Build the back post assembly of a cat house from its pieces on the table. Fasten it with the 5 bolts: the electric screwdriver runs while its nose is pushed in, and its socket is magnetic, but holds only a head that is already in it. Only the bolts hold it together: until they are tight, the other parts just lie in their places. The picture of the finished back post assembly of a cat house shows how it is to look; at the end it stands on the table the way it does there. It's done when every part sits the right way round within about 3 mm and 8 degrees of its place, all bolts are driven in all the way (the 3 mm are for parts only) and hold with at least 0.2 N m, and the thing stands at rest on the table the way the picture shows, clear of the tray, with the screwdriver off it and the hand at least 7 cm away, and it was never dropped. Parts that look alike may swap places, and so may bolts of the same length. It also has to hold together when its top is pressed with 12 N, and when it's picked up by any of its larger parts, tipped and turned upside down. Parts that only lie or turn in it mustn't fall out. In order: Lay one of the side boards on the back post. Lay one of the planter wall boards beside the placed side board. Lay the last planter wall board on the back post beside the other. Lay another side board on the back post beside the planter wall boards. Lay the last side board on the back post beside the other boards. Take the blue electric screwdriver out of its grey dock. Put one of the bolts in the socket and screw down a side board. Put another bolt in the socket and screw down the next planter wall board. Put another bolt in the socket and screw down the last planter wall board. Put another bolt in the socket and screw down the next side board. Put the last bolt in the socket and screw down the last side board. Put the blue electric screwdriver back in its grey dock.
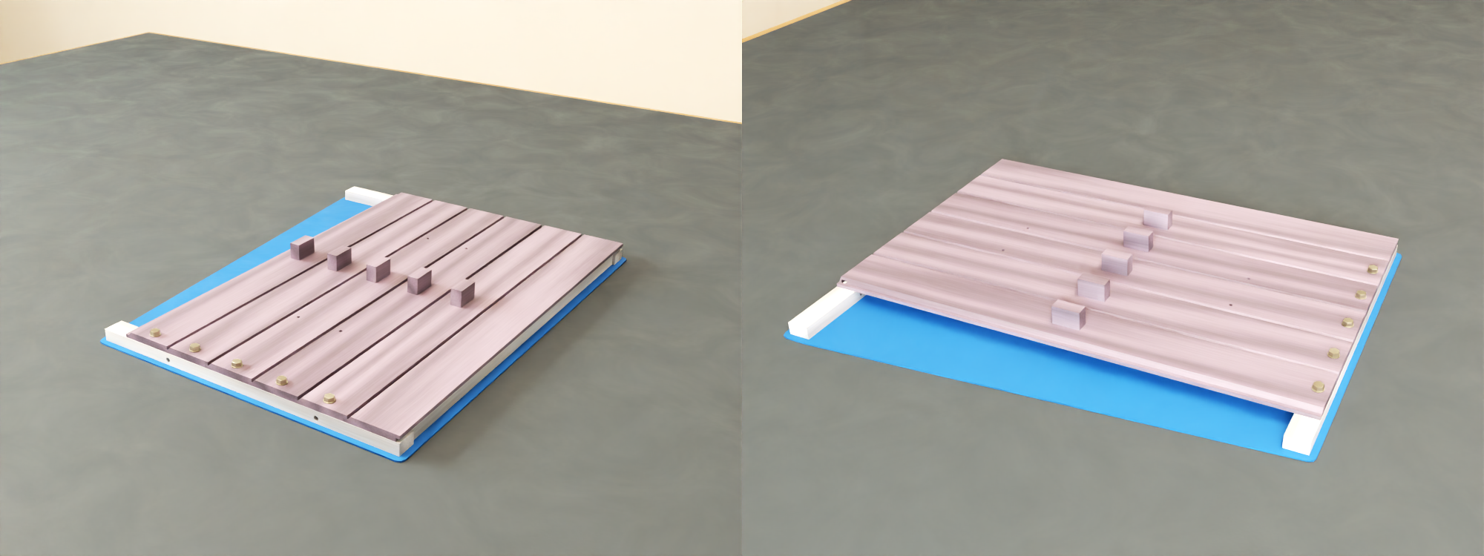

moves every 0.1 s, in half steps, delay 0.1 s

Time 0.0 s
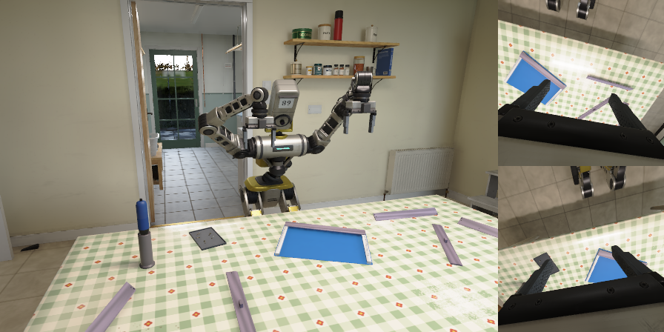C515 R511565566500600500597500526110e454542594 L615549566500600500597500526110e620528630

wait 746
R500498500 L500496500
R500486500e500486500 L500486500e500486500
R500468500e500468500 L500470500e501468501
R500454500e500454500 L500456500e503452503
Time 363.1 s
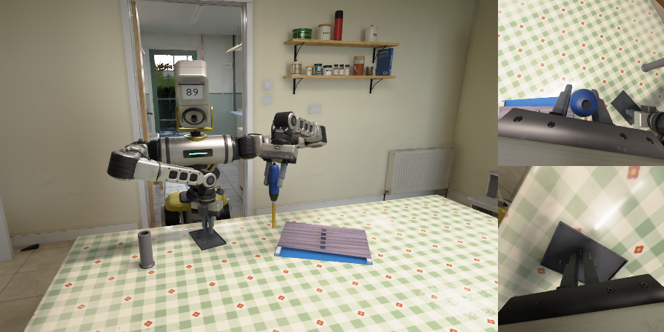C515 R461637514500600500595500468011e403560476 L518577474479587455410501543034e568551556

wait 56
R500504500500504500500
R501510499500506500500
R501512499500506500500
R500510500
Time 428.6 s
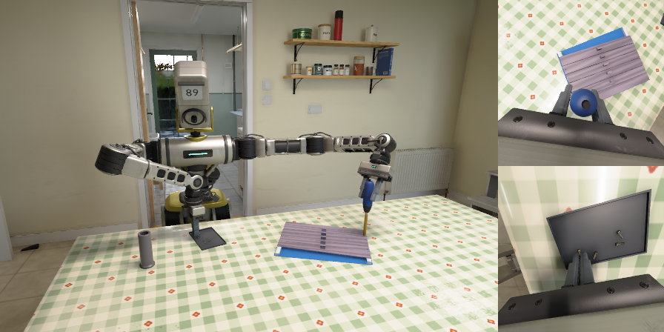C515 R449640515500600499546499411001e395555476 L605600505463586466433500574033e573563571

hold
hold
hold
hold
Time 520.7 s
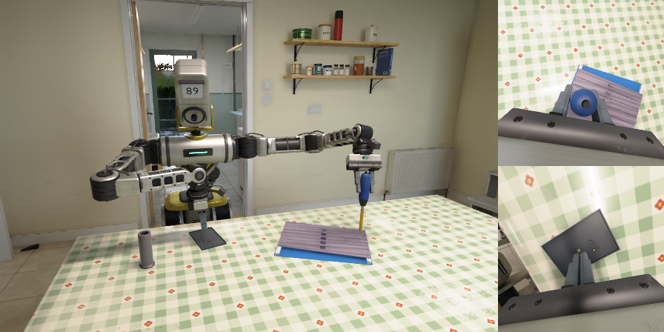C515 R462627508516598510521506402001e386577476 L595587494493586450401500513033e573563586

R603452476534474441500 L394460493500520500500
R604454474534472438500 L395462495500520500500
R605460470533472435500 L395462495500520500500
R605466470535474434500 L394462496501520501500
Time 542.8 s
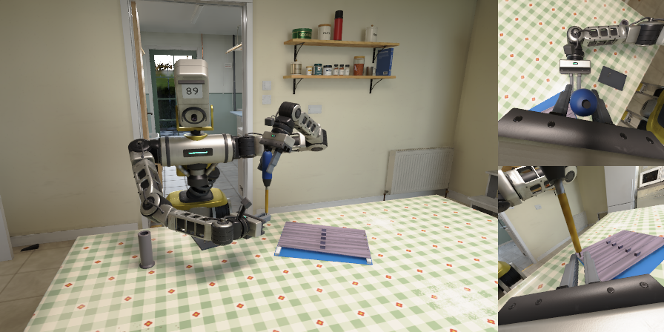C515 R515610492564511576576502435011e421602491 L512569490459586469439500579033e570555560

hold
R494498495 L501490501
R487496485 L503476500
R478500477487500507500 L528480499500498500500
R471504475472498521500 L564498502500494500500
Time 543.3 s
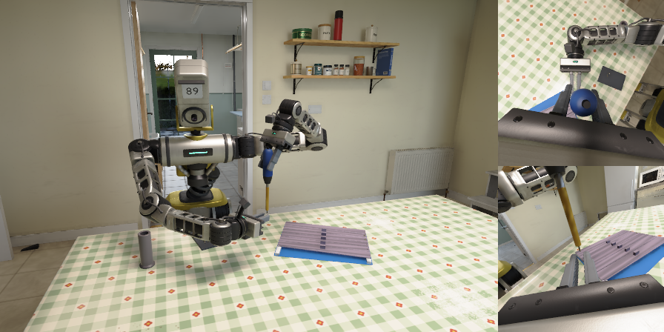C515 R513610490564514576576501435011e419601490 L515566490460586469439500579033e570554560

R470508482456496532500 L591514503500492500500
R474514492446494540500 L600520501500492500500
R469518501443494543500 L603522498501490499500e507510542
R456522508442494541500 L603524498500490500500
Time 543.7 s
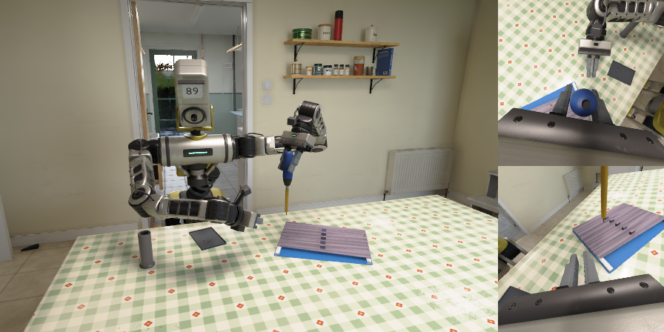C515 R508612487554551567578499438011e414593484 L533570490461586467435500576033e572558567

R437528517443494540500 L602522500499492499500
R420532526447496538500 L603522498499492499500
R412536532453496535500 L603522498500490500500
R409536535460496531500 L605524497501490499500
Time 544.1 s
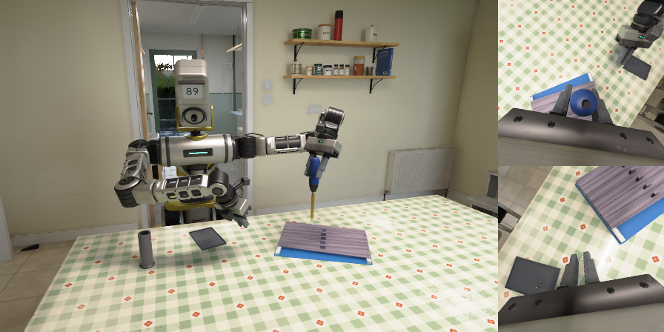C515 R493619492532586540581498441011e406582478 L555575489464586464430500571033e573560574

R409536538465496528500 L605524497501490499500
R411536539465496528500 L605524497500492500500
R416536539467496526500 L603524498500492500500
R425534533470496524500 L603522498499490499500
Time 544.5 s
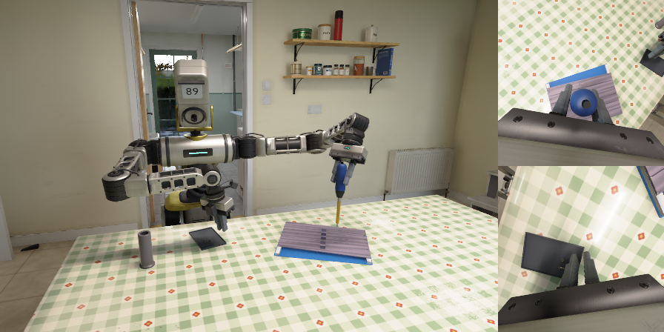C515 R472628501510599511583498444011e397575476 L580581489466586462425500566033e573561572

R443536523478496518500 L597522496500490497500
R466540512486498512500 L592524496501492499500
R486538506 L568532495500494500500
R496530504 L539538496
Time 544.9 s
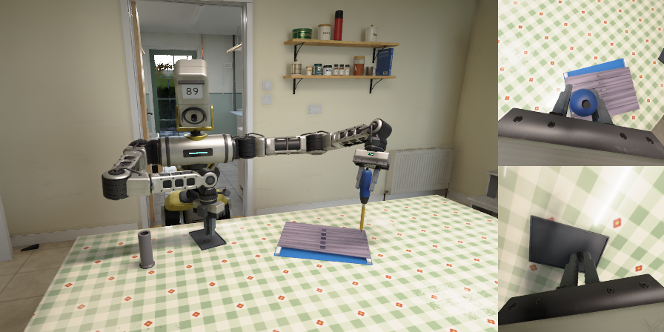C515 R463636504500600500584499445011e397576476 L599587488468586460421500561033e571561563

R500518503 L518538498
L506532497
L501520499
hold
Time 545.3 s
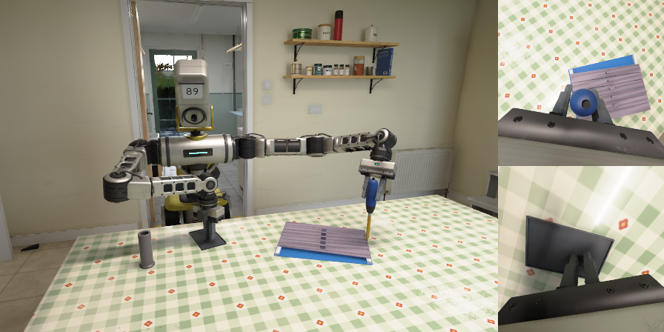C515 R463638504500600500584500445011e397577476 L602594488469586459421500561033e571563563

hold
hold
hold
hold
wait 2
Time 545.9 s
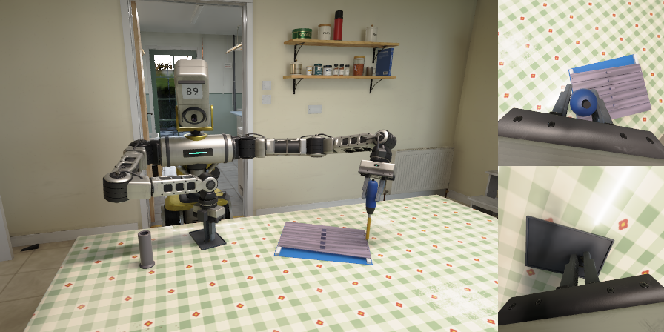C515 R463638504500600500584500445011e397577476 L602594488469586459421500561033e572563563

hold
hold
hold
hold
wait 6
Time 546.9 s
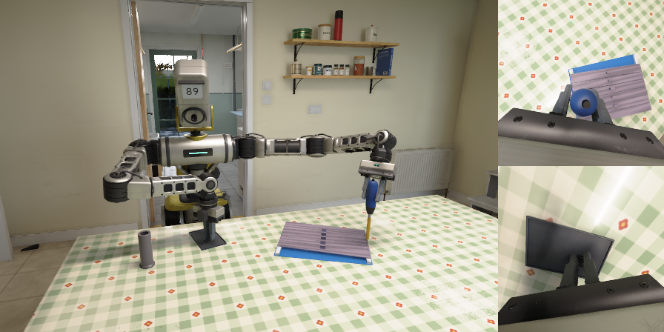C515 R463638504500600500584500445011e397577476 L602594488469586459421500561033e572563563

hold
hold
hold
hold
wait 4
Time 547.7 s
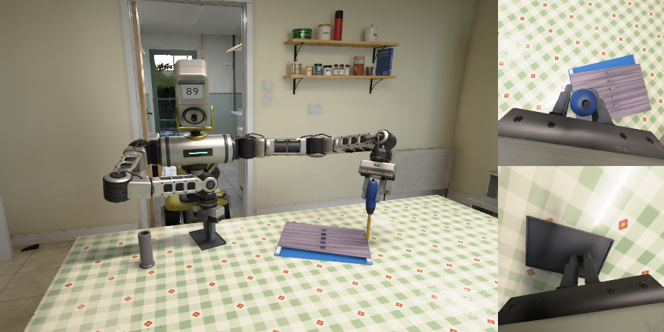C515 R463638504500600500584500445011e397577476 L602594488469586459421500561033e572563563

hold
hold
hold
hold
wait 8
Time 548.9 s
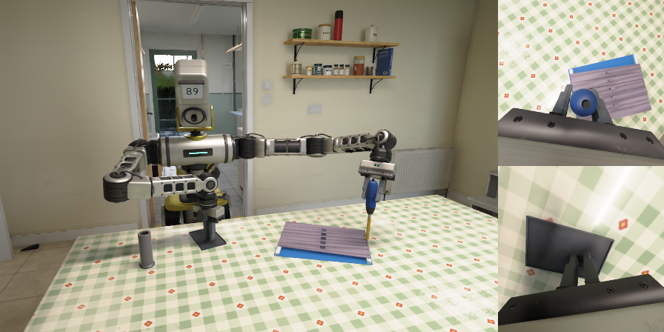C515 R463638504500600500584500445011e397577476 L602594488469586459421500561033e572563563

hold
hold
hold
hold
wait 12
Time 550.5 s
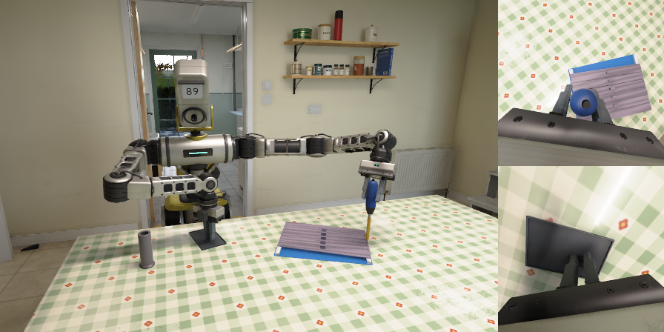C515 R463638504500600500584500445011e397577476 L602594488469586459421500561033e572563563

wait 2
L499502499
L500506497
L500508497e500496503
L500506500
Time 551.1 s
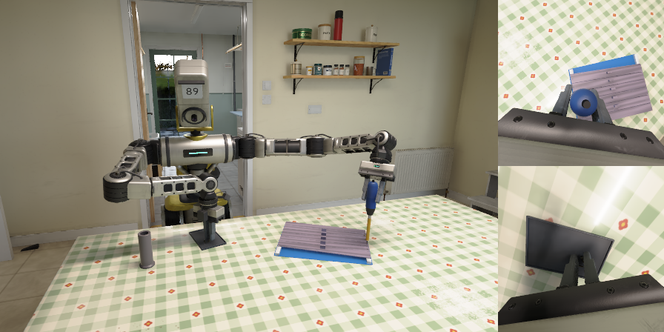C515 R463638504500600500584500445011e397577476 L602595488469586459421500561033e571563563

L500504503
L500504503
L497500503
L497500506
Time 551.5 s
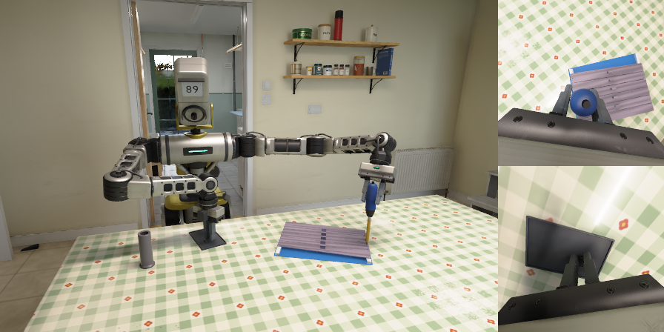C515 R463638504500600500584500445011e397577476 L602597488469586459421500561033e572563564

L497500506
L499500504
L500500500
L501502496
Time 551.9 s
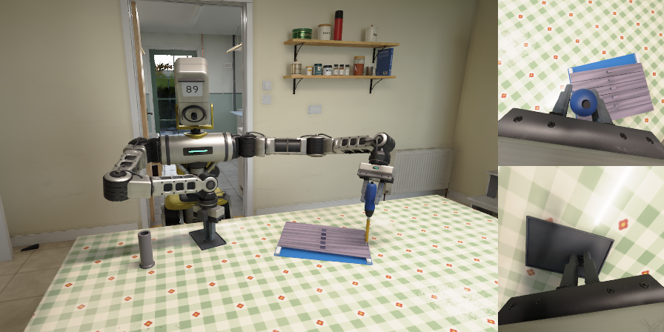C515 R463638504500600500584500445011e397577476 L601597488469586459421501561033e572563565

hold
hold
hold
hold
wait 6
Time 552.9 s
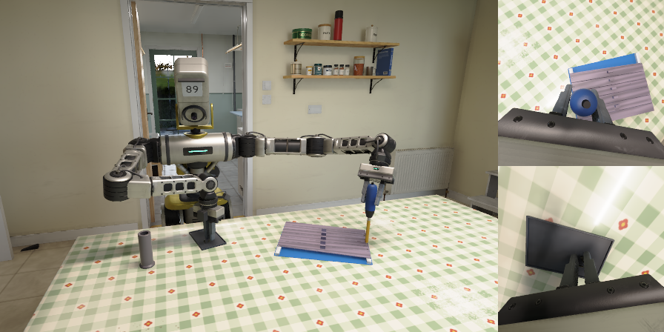C515 R463638504500600500584500445011e397577476 L602597488469586460421500561033e572563564

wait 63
R500504500 L500502500
R501506499 L500506500
R501508499 L500508500
R501508499 L500508500
R500506500499500501488 L500510500
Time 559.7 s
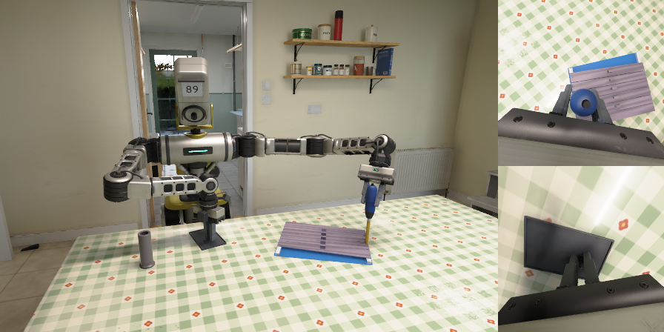C515 R464639504500600500584500445011e397577476 L602598488469586460421500561033e572564564

L501510501
R500500500500500500500 L501510501
L501510499
hold
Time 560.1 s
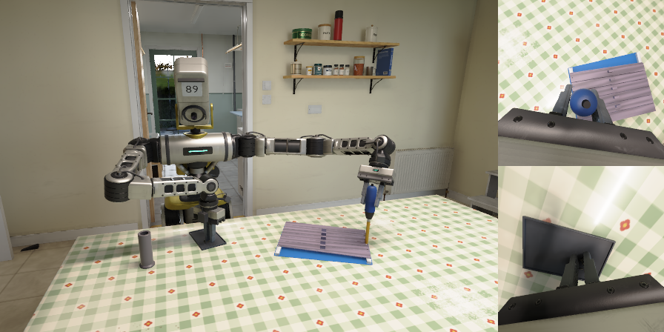C515 R464640504500600499584500445011e398577476 L602599488469586459421500561033e572564565

hold
hold
R504500504
R507500507 L500510497
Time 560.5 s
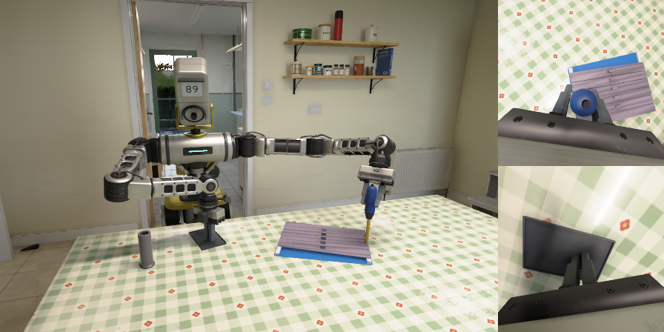C515 R464640504500600500584500445006e397577476 L602599488469586459421500561033e572564564

R506500508
R506500508
R506502508 L500510500
R506502508
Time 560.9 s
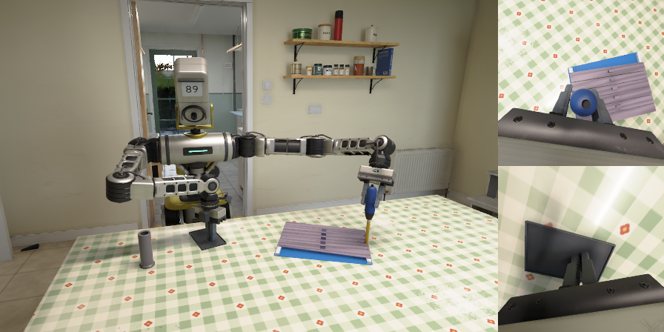C515 R465640506500600500584500445006e399578477 L602599488469586460421500561033e572564564

R506502508
R507502510
R506502508
R504502507500500500514
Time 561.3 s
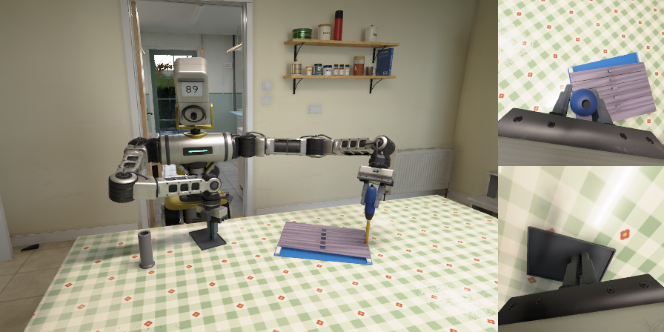C515 R466640508500600499584500445006e402578477 L601600488469586459421500561033e572564565

R503502503500500500505
hold
hold
hold
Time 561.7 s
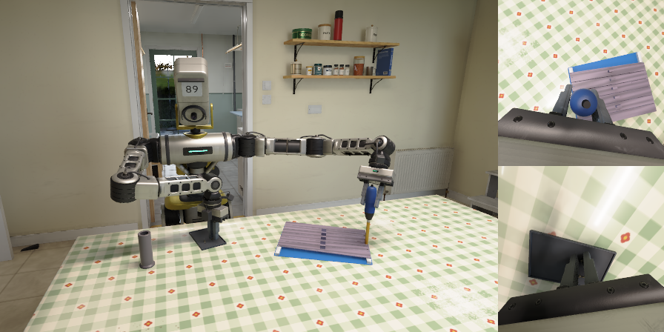C515 R467640508500600499584500445011e402578477 L601600488469586459421500561033e572564565

L501510499
R500500497
R500496497
R500492497
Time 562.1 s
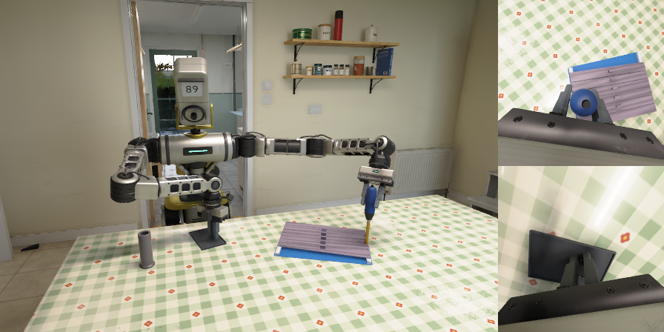C515 R467640508500600500584500445011e402578477 L602600488469586459421500561033e572564564

R497492494
R496494493 L499510499
R495496490
R495498490
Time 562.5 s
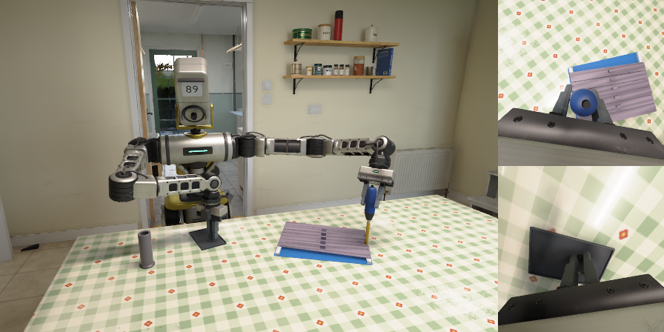C515 R466638507500600499584499445011e401577477 L601600488469586459421500561033e572564565

R494498489
R495498490
R495498490
R498498493
